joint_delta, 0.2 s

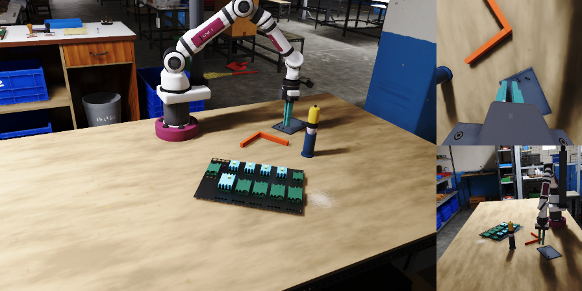R joints -72 46 93 -20 50 164, 156 410 44, 7 -5 -100, -98 19 -8, 10. Camera 1222 -380 621, -80 37 -47, 41 91 2

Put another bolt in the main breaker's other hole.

R469559381507560523500
